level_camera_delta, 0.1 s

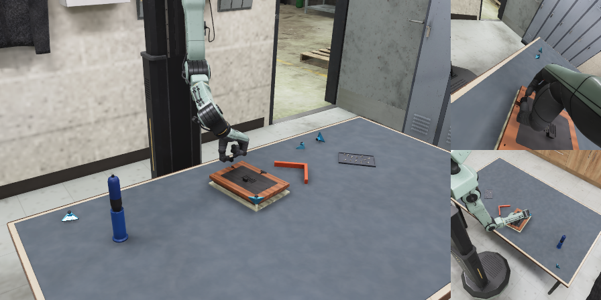R 33 765 1466, -1 100 6, 76 -3 65, 9, tips 23 36 129, 24 75 130, 8 53 78, -13 51 69. Base. Camera 836, 0 44 90, 100 -1 0

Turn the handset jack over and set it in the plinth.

R500502501498500501496t500502499i501496499m500500500r500500500 B500500500
